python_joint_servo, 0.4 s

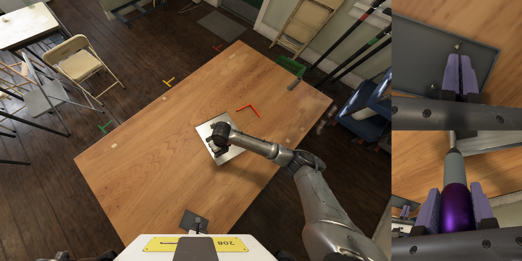R joints 41 31 -72 108 58 -103 42, 369 -128 195, -23 -11 -97, 48 -88 -1, 36. L joints -25 16 -77 97 -46 -69 75, -12 -17 22, 40 -10 -91, -25 -97 0, 2. Torso joints 519. Base. Head 0 69. Camera 216 0 883, 36 0 -93, 0 -100 0
right.servo_j([0.721, 0.547, -1.261, 1.884, 1.008, -1.792, 0.727])
right.gripper.move(0.036)
left.servo_j([-0.444, 0.283, -1.349, 1.696, -0.799, -1.203, 1.311])
left.gripper.move(0.002)
torso.move(0.519)
base.move(0.000, 0.000, 0.000)
head.move(0.002, 1.200)

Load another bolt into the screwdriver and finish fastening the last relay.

right.servo_j([0.720, 0.548, -1.260, 1.888, 1.008, -1.793, 0.731])
right.gripper.move(0.000)
left.servo_j([-0.444, 0.283, -1.349, 1.695, -0.800, -1.202, 1.312])
left.gripper.move(0.000)
